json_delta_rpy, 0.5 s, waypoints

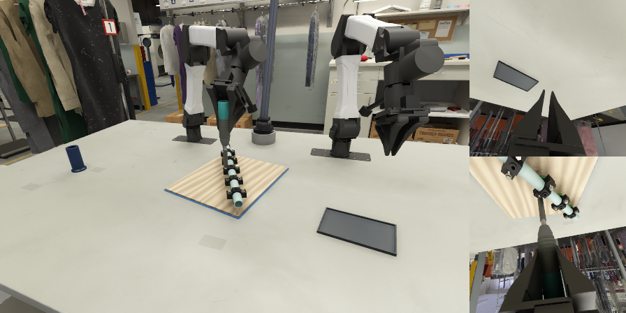R 365 -8 174, 70 -10 -71, 11 99 -4, 31. L 313 402 128, 40 14 -91, -32 95 0, 12. Camera 971 268 381, -84 -35 -41, -37 93 -4

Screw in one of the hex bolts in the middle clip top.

{"right": {"position": {"x": -3.5, "y": -5.2, "z": 0.1}, "rotation": {"roll": 2.4, "pitch": -1.6, "yaw": -0.3}, "grip": 0.28}, "left": {"position": {"x": 0.1, "y": 0.0, "z": 0.0}, "rotation": {"roll": 0.0, "pitch": 0.0, "yaw": -0.1}, "grip": 0.17}}
